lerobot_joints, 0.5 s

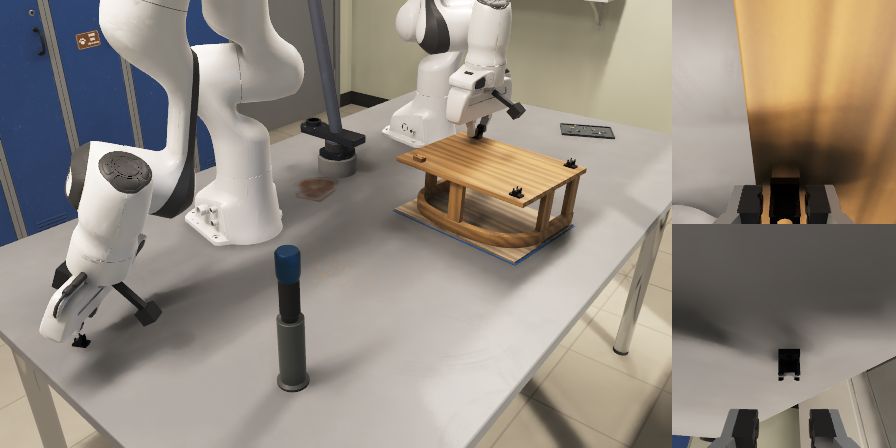R joints -32 22 -41 148 -46 14 -56, 153 -781 54, -36 -21 -91, 50 -87 0, 28. L joints 30 -13 14 164 7 29 -150, 321 123 154, -1 1 -100, -12 -99 0, 24. Camera 939 -1093 620, -58 67 -47, 76 65 0
{"right_j1.pos": -32.5, "right_j2.pos": 22.3, "right_j3.pos": -41.3, "right_j4.pos": 148.5, "right_j5.pos": -45.7, "right_j6.pos": 13.8, "right_j7.pos": -56.3, "right_grip.pos": 35, "left_j1.pos": 29.7, "left_j2.pos": -13.0, "left_j3.pos": 14.0, "left_j4.pos": 164.1, "left_j5.pos": 7.0, "left_j6.pos": 29.3, "left_j7.pos": -149.6, "left_grip.pos": 29}

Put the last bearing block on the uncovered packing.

{"right_j1.pos": -34.3, "right_j2.pos": 27.2, "right_j3.pos": -40.0, "right_j4.pos": 146.7, "right_j5.pos": -45.0, "right_j6.pos": 10.3, "right_j7.pos": -55.8, "right_grip.pos": 35, "left_j1.pos": 30.1, "left_j2.pos": -14.9, "left_j3.pos": 13.8, "left_j4.pos": 163.8, "left_j5.pos": 7.3, "left_j6.pos": 31.5, "left_j7.pos": -149.7, "left_grip.pos": 29}
